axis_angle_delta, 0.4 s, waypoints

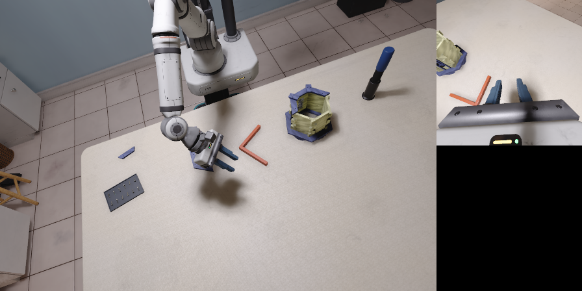R 657 -36 166, 36 59 -72, 85 -53 -2, 32. Base. Camera 1062 -42 937, -53 -2 -85, 23 96 -17

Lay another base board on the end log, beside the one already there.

position: -5.1 -8.6 -1.5; rotation: 0.03 0.41 -0.91 25.9; gripper: 3.5
